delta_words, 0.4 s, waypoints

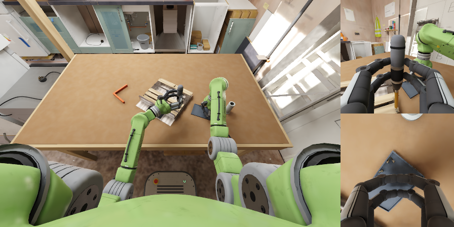R 252 681 437, 3 100 1, 32 0 -95, 0, tips 18 -6 129, 18 5 129, -18 7 130, -18 -7 130. L 48 505 433, 76 0 65, 65 0 -76, 22, tips 18 20 145, 18 -19 145, -18 -19 146, -18 20 146. Base. Head 0 58. Camera 1460, 0 85 53, 100 0 0

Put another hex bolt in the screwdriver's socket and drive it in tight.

R left 10 up 38 away 4 tipaway 8 cw 9 tipleft 17t500506496i500490494m500489492r500511492 L up 1 close 15t500471485i501543473m501543473r501457474
